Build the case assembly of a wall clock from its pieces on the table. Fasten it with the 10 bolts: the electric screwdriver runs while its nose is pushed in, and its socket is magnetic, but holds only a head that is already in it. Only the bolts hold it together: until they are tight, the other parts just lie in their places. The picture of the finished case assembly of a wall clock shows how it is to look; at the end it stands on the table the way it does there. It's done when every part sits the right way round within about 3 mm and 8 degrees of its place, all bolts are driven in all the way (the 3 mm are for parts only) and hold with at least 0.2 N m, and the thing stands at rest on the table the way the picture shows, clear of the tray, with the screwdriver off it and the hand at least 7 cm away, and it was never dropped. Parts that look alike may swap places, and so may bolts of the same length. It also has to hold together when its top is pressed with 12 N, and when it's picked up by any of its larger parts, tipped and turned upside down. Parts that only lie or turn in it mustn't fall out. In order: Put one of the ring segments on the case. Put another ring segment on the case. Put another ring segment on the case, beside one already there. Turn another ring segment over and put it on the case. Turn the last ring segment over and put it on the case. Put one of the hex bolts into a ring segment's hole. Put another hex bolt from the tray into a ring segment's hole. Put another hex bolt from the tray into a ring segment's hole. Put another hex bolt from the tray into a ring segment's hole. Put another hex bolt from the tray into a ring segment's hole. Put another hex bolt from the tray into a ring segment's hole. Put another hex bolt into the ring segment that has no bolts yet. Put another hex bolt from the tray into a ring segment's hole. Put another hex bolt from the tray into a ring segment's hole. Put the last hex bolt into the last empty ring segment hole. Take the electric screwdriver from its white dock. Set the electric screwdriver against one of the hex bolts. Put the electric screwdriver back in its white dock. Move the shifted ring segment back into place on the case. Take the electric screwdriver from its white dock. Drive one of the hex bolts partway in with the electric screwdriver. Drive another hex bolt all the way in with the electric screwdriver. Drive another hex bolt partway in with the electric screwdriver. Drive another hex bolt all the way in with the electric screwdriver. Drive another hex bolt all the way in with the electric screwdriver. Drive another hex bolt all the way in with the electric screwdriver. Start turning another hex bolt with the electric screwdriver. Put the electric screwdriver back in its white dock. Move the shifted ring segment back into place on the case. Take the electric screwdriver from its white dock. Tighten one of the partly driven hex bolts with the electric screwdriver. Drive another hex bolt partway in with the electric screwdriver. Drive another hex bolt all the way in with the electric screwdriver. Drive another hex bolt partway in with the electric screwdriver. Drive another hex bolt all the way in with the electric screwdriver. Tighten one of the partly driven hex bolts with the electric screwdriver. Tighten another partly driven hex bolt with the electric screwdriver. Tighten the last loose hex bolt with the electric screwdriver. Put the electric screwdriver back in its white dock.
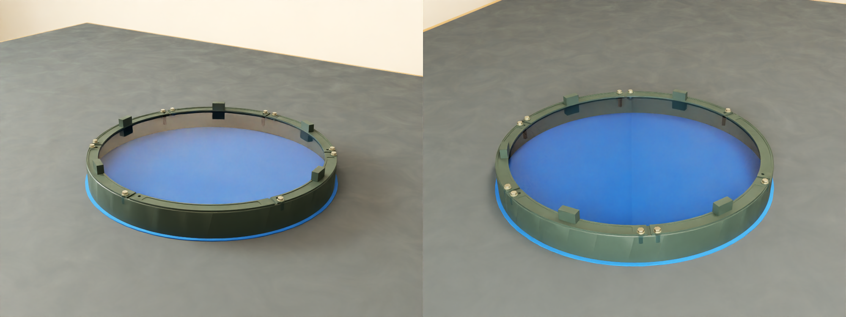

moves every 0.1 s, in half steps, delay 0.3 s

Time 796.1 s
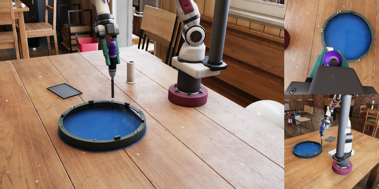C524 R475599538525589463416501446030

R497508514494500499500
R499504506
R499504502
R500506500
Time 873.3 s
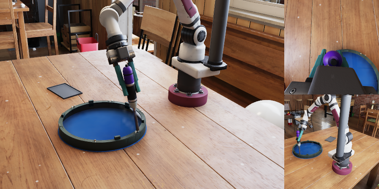C524 R495603481534585461411517459030

R519506499502500513500
R513506500500500509500
R509504500501498507500
R505504498
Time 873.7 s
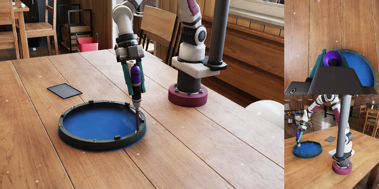C524 R499603480524589462409507459030

hold
hold
hold
hold
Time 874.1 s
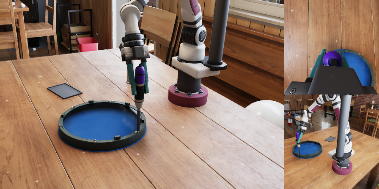C524 R501603480519591462409502458030

hold
hold
hold
hold
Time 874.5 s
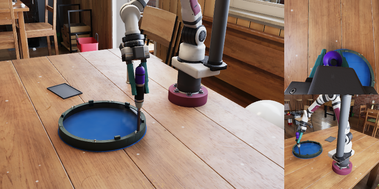C524 R501603480519591462409502458030

hold
R502506501
hold
R501506498
